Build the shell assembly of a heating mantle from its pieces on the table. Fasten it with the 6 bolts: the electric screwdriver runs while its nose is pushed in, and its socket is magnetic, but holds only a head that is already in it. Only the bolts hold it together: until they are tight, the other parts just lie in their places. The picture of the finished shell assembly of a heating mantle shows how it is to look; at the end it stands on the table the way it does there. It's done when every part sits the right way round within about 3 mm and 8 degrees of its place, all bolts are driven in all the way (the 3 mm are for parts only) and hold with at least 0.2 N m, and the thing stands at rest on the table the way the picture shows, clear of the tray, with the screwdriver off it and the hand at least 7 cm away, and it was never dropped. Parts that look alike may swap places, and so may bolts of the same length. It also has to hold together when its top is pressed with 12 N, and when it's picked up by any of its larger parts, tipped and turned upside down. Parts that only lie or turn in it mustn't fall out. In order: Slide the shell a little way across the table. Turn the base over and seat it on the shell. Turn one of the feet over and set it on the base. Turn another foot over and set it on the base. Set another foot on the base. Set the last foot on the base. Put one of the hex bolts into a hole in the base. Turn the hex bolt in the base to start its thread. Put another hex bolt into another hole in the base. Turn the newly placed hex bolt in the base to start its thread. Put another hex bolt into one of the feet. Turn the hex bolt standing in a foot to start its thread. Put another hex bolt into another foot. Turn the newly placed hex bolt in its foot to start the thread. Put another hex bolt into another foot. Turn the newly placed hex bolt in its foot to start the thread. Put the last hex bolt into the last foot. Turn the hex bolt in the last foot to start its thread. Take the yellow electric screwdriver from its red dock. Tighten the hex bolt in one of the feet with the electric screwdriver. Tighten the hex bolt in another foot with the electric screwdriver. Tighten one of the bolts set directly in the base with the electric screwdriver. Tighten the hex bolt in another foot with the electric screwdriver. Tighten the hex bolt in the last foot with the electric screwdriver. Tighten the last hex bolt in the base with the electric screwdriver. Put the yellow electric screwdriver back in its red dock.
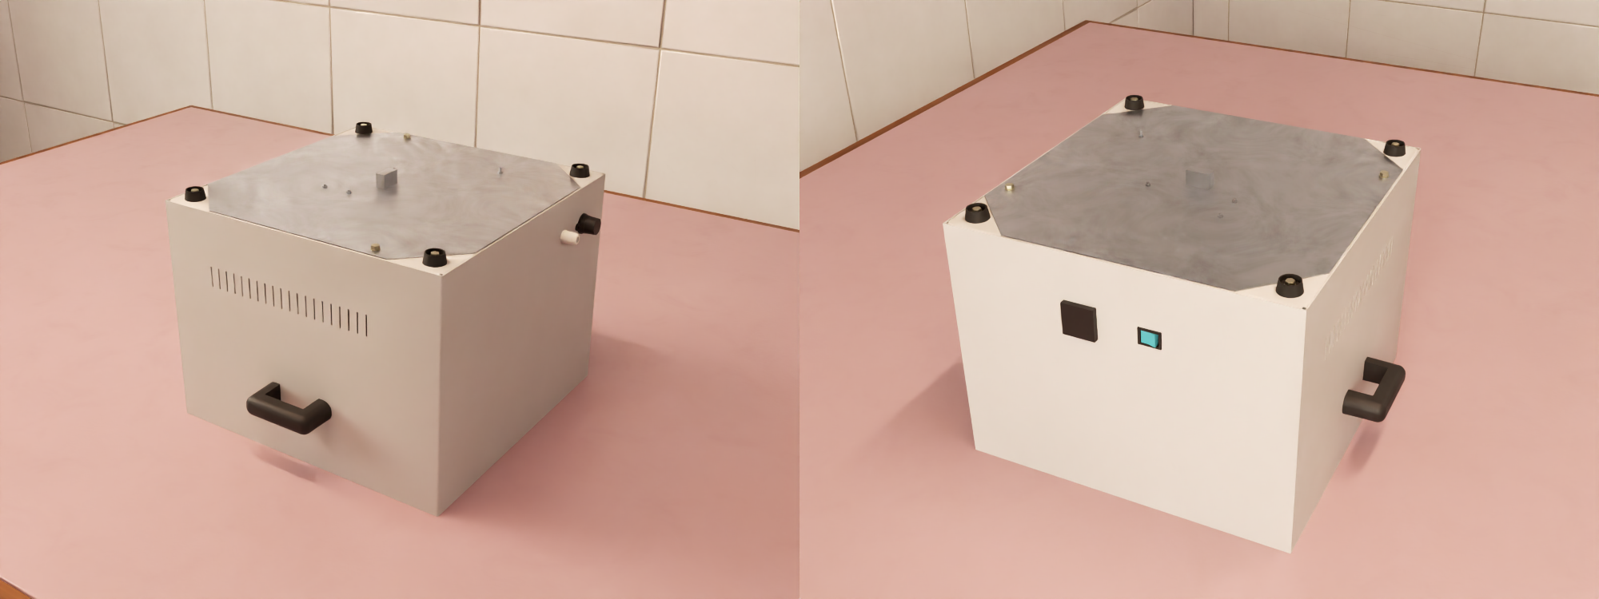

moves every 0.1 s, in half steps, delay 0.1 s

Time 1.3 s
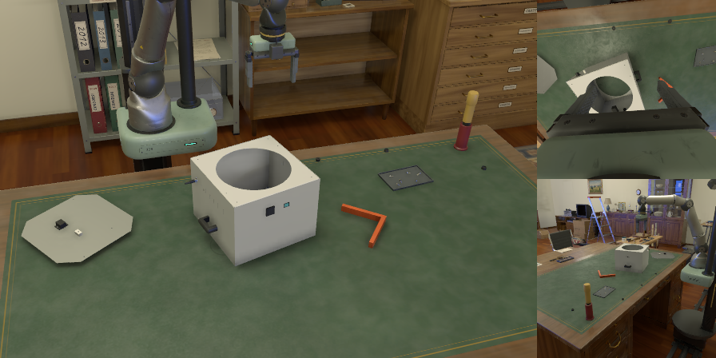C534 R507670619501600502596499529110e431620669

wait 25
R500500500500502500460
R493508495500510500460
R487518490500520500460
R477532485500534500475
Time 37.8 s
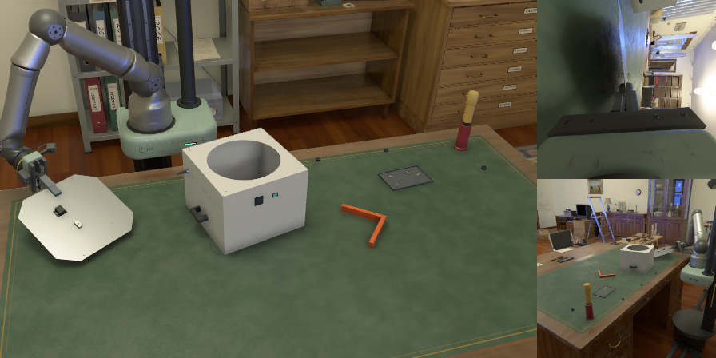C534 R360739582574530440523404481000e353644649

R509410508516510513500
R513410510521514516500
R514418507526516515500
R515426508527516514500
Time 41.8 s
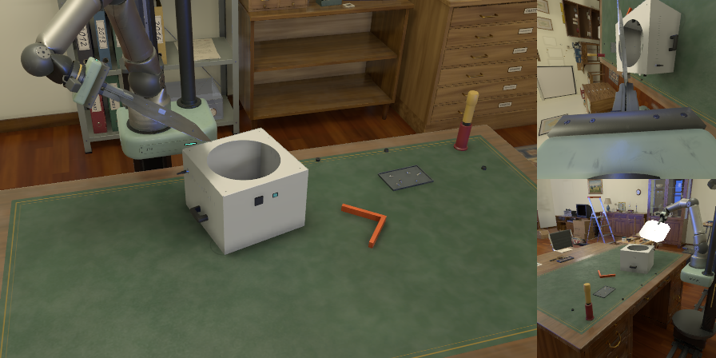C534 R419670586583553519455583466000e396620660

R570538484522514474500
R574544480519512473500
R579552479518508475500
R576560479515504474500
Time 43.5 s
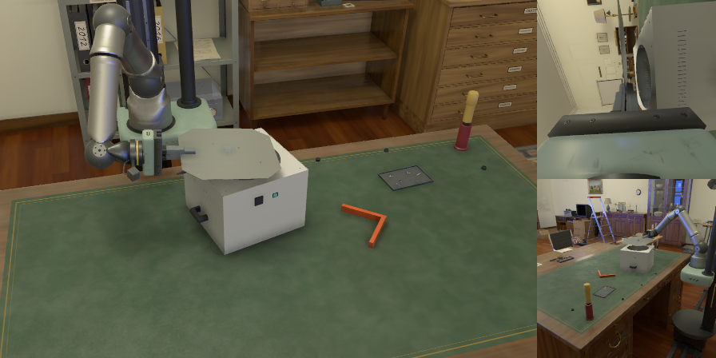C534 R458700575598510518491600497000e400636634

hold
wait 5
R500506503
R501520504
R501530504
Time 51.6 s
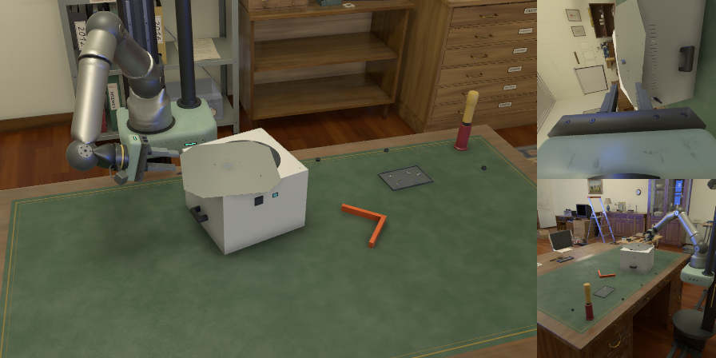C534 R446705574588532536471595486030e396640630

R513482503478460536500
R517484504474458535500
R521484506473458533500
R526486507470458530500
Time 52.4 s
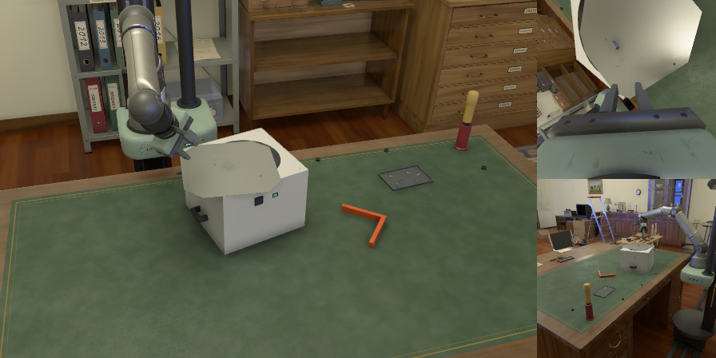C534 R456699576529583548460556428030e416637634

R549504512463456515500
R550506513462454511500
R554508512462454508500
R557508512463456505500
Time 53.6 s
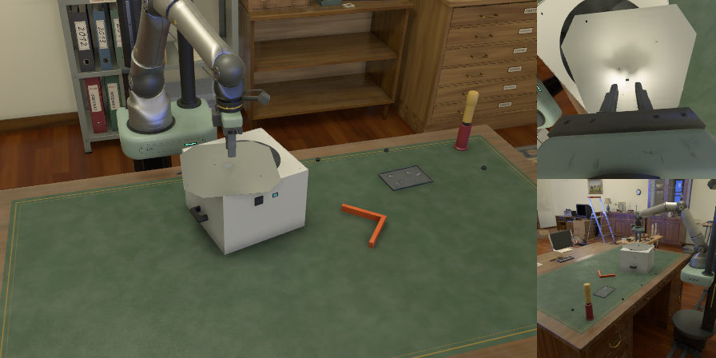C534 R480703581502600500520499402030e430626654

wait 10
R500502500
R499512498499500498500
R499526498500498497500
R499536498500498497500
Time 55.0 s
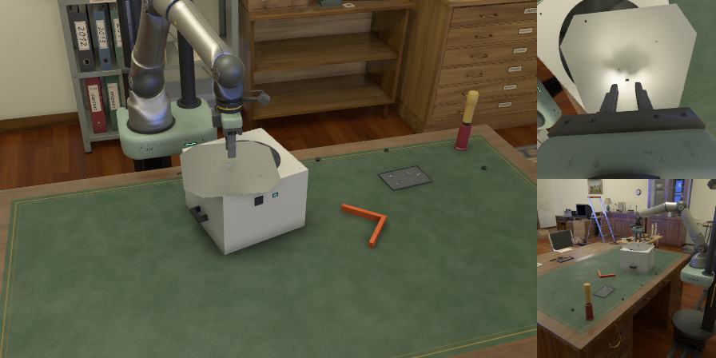C534 R480704581502600500520499402030e429626654

R499538498500498497500
R500530500
R500520500
hold
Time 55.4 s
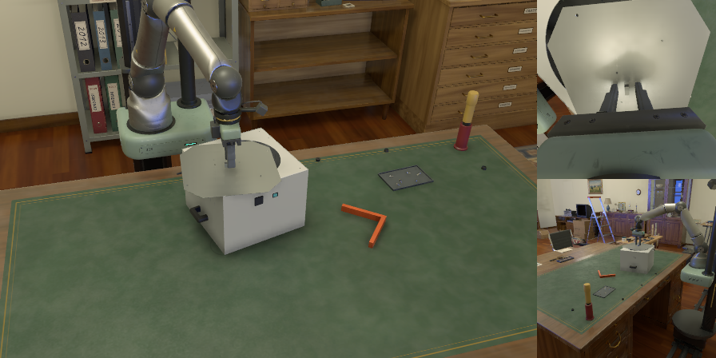C534 R480712581504600500521499402030e430627652

R500502500500500500470
R500500500
hold
hold
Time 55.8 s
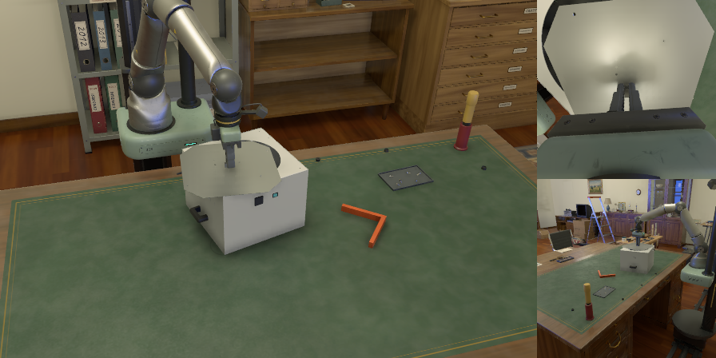C534 R480712581504600500521499402008e430627652

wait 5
Re512498508
hold
hold
hold
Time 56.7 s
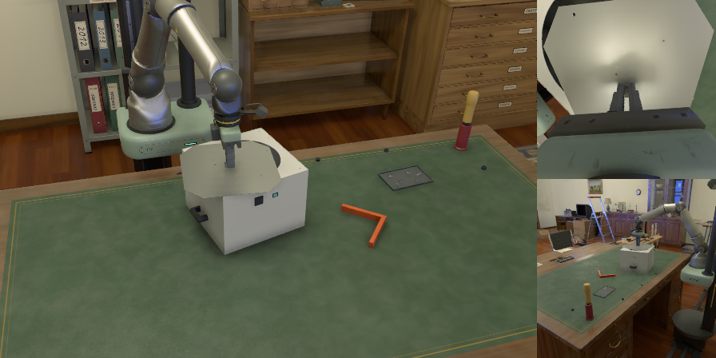C534 R480712581504600500521499402008e431627653

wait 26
R500498500
R500488500
R500474500
R501458502500496500500
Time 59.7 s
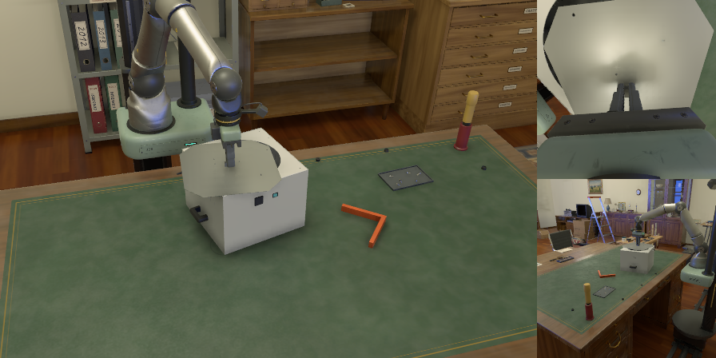C534 R480710581504600500521499402008e431626654

R503452500500490500500
R502464499500480500500
R500482497500470500500
R500494497498466501500
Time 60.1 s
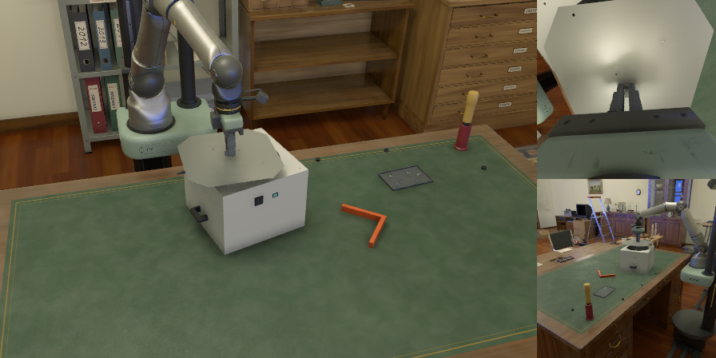C534 R481703581504600500532499405008e430625655

R503496497500464503500
R503496497501464502500
R502498496500464500500
R500498497498464501500
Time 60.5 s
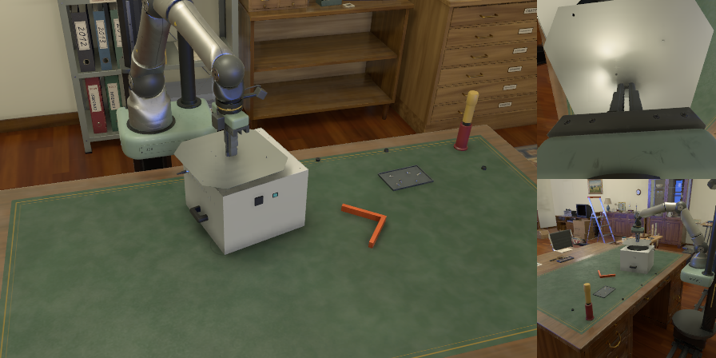C534 R481703580503600501557499418008e430626653

R500498497498464501500
R502498496500464500500
R502498496500466500500
R500500497500466500500
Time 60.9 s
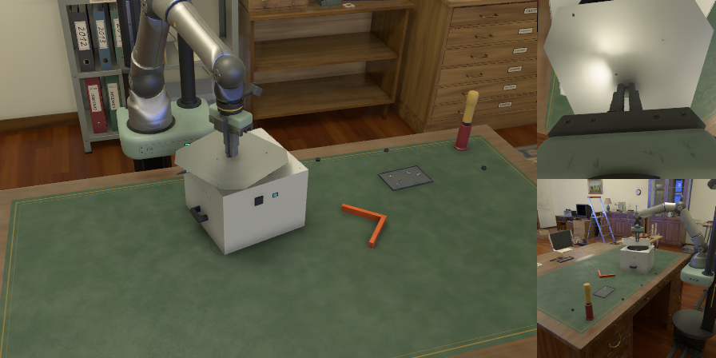C534 R481703579502600502578499438008e429627652

R502500499498464501500
R500498497498464501500
R503498497500464500500
R502500496500464500500
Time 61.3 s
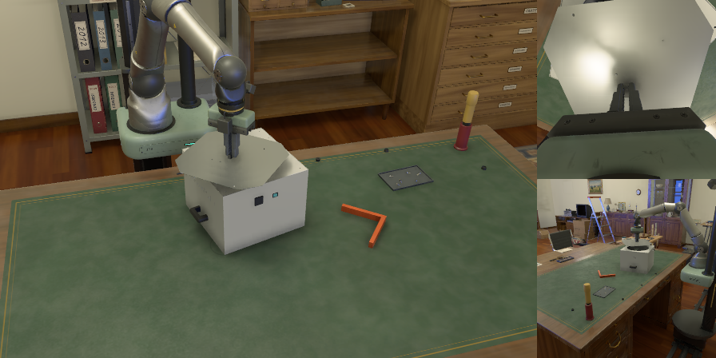C534 R482703579502600501592499462008e429627651

R502502496500464500500
R502500496500464500500
R502498496498464501500
R502498496498464501500
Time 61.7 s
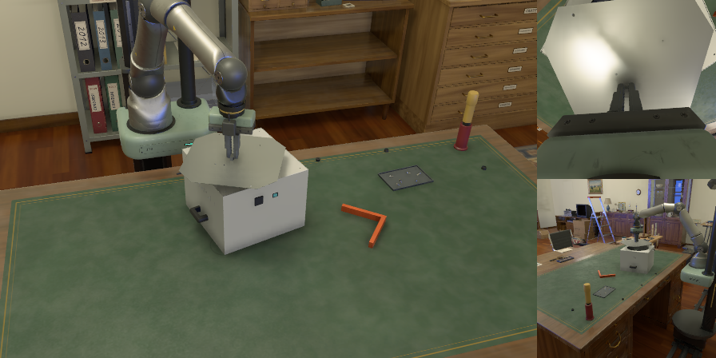C534 R482704578501600502599499489008e428628649

R502498496500464500500
R500500497500466500500
R502500499500466500500
R503498497500464500500
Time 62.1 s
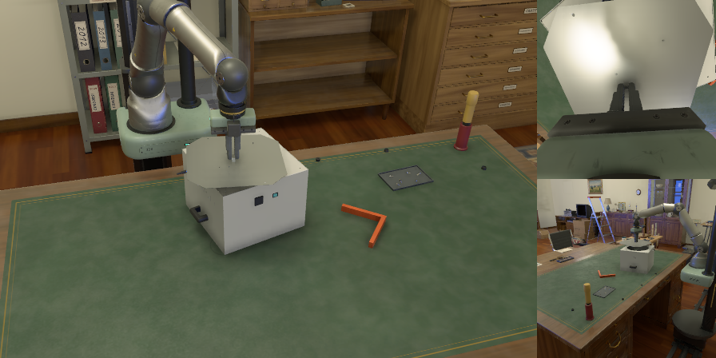C534 R483704578501600502599499517008e427629647

R502498496499464498500
R503500497499464498500
R503498497500464500500
R502498496500464500500
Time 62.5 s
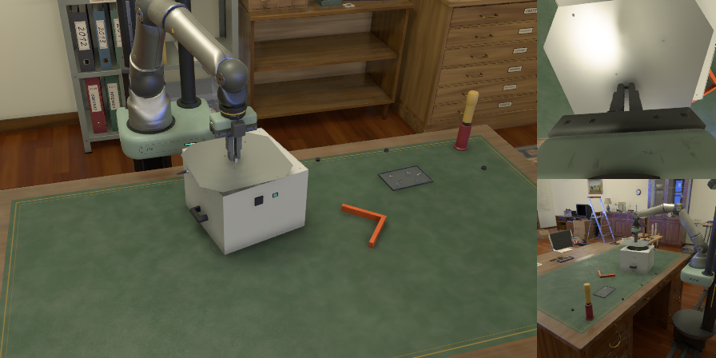C534 R483704577501600502590498544008e426630646

R502498496500464500500
R503500497500464500500e493506488
R503500497500464500500
R499498496500464500500
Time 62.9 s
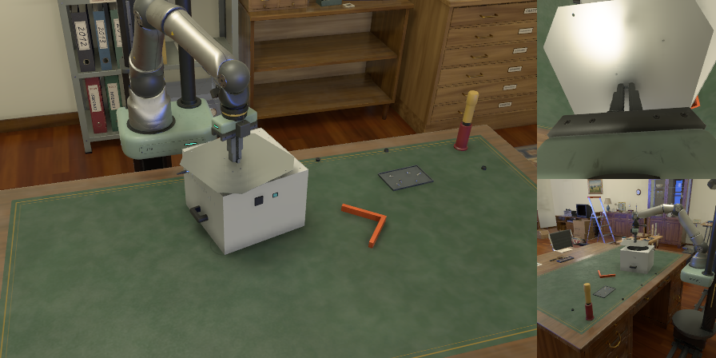C534 R484704576500600502573498568008e425631644

R502498496500464500500
R502500496500466500500
R502498496500466500500
R502498496500464500500
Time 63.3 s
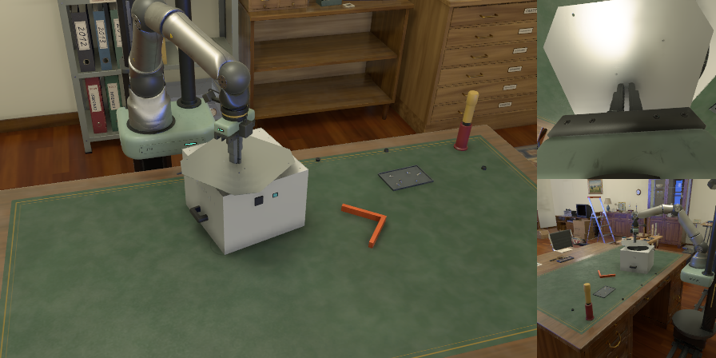C534 R484705576500600502552498585008e424632642

R502500496500464500500
R503500497499464498500
R502500496497464500500
R502498496498464501500
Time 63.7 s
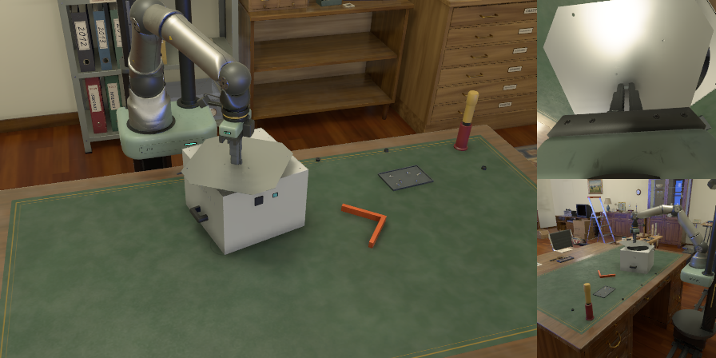C534 R484705575500600502525498597008e424633640

R503498495500464500500
R503500495500464500500
R503500497500464500500
R503500497500464500500
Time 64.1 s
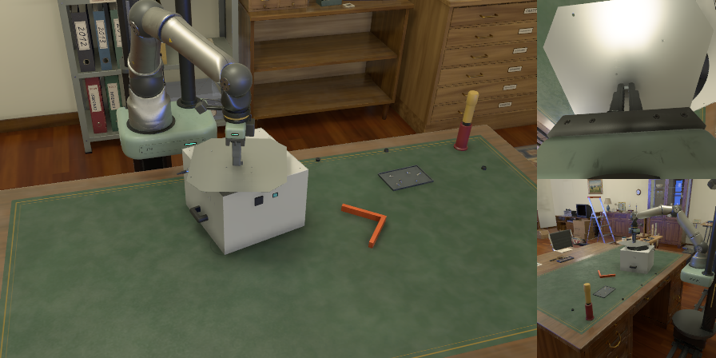C534 R485705574499600501494499600008e423635638

R502498496500464500500
R503500495500466500500
R503500495500466500500
R502500496500468500500
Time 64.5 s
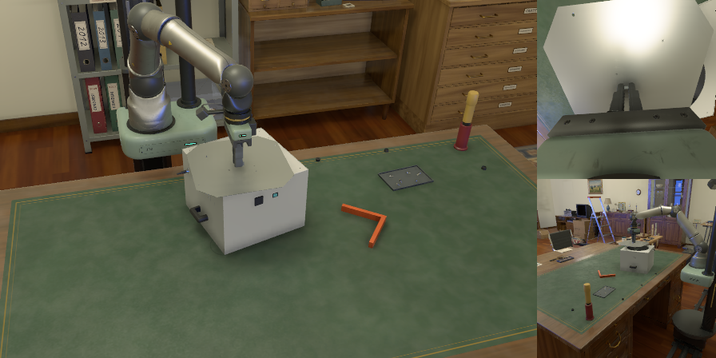C534 R485706573498600501470499595008e423636636

R500498497500472500500
R502498499500478500500
R502498499500484500500
R500498497500492500500
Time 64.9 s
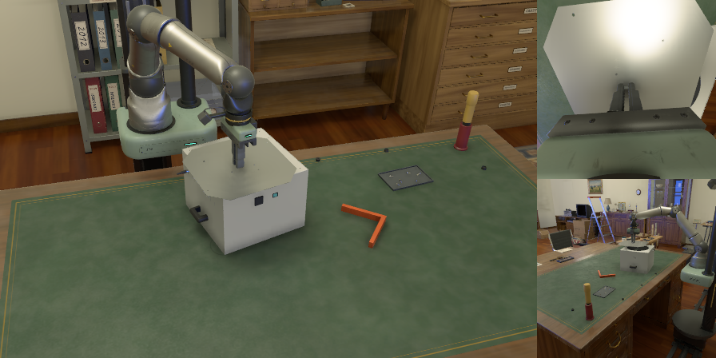C534 R486706572498600501451498587008e422637635

hold
hold
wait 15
R501498507
R503500519
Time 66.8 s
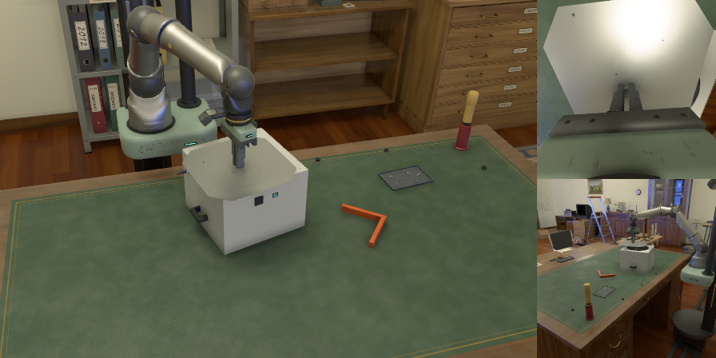C534 R486706572498600501450498586008e422637634

R504500533498498501500
R506500547
R508500556
R509502558498500501500
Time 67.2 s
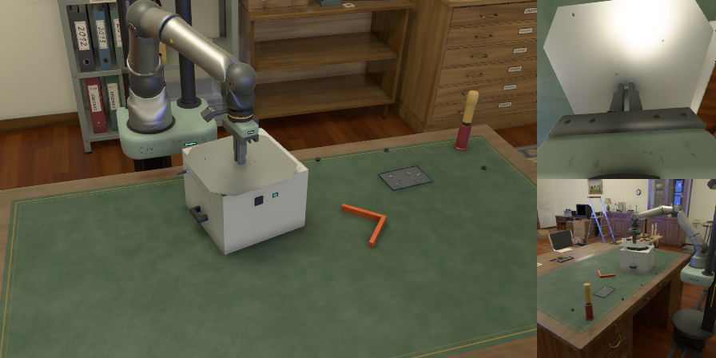C534 R487707579497600500449499586008e421634639

R507508552
R504516536
R501522517
R502516506
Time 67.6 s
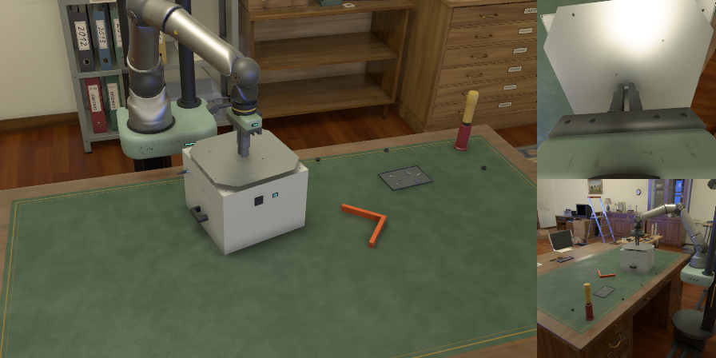C534 R488709589496600499449499586008e421629644

R501510502
R499506498
R500504500
R500500500
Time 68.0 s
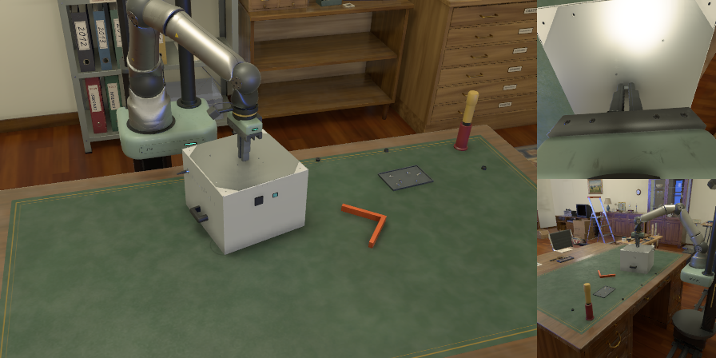C534 R488712590496600499449499586008e421630644

hold
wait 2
Re508498506
hold
R500500500
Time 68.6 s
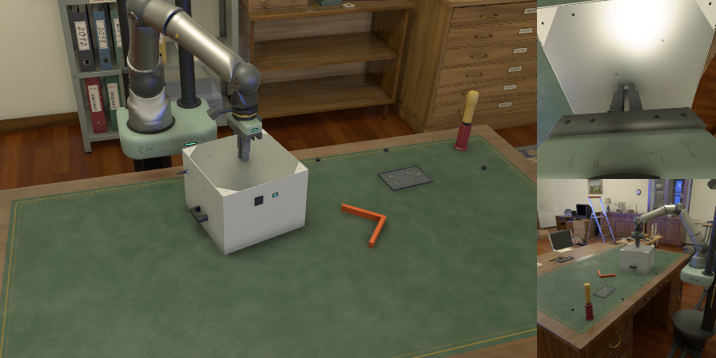C534 R488712590496600499449499586008e422629645

R500502500
hold
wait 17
R500504500500500500518
hold
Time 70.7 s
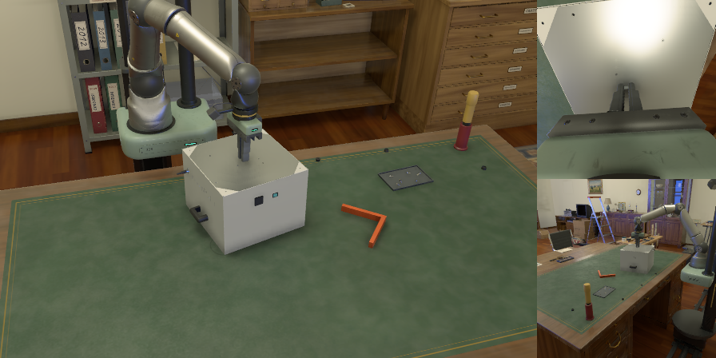C534 R488712590497600499449499586008e422629645

hold
hold
R500494500
R500480500
R500468500
